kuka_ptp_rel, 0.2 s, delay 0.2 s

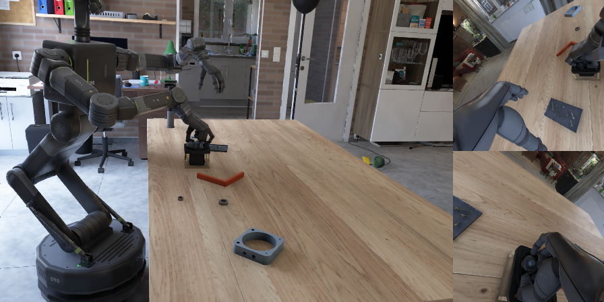R joints 69 14 -76 85 36 -73 59, 556 30 78, -2 4 -100, 98 21 -1, 25, tips 16 20 106, 17 75 107, 7 45 63, -10 43 56, -22 42 51. L joints 78 65 -54 111 77 -78 23, 489 285 275, 0 -1 -100, -94 34 0, 96, tips 15 12 123, 21 -106 124, 4 -106 125, -13 -107 122, -28 -104 102. Torso joints 265. Base. Camera 1132 -1343 536, -30 90 -31, 94 33 5

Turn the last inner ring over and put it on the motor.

R: PTP_REL {A1 0.73, A2 0.07, A3 0.58, A4 0.58, A5 0.70, A6 -1.04, A7 -0.24}
R: GRIP(24.8)
R: SET_middle({middle_x 0.0, middle_y -0.4, middle_z 2.7})
R: SET_ring({ring_x 0.1, ring_y -1.2, ring_z 2.1})
R: SET_little({little_x -0.4, little_y -0.9, little_z 1.8})
